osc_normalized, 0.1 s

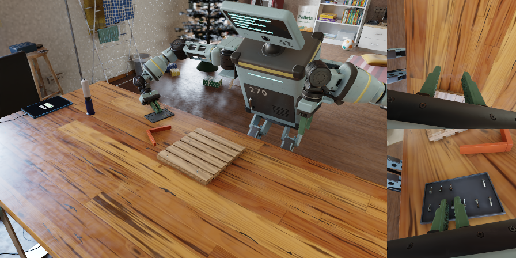R 323 -551 18, 16 81 -57, 98 -19 0, 12. L 432 280 267, -1 0 -100, 100 -4 -1, 41. Base. Camera 1392 498 818, -68 -51 -53, -60 80 1

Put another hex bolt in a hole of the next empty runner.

[0.000, 0.000, 0.000, 0.000, 0.000, 0.000, 0.99, 0.000, 0.000, 0.000, 0.000, 0.000, 0.000, 0.25, 0.000, 0.000, 0.000]
